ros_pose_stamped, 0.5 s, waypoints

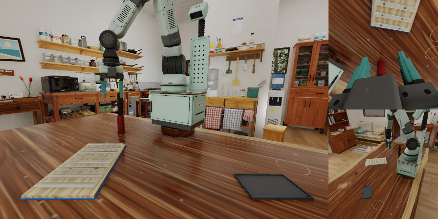R 326 -151 226, 0 0 -100, 82 -58 0, 60. Camera 739 405 270, -82 -55 -16, -56 83 1
pose: {position: {x: 0.3258, y: -0.1513, z: 0.2261}, orientation: {x: -0.888, y: -0.461, z: -0.002, w: 0.001}}
gripper: {position: 0.0603}

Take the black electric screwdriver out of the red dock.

pose: {position: {x: 0.1998, y: -0.2583, z: 0.2716}, orientation: {x: -0.965, y: -0.261, z: -0.002, w: 0.002}}
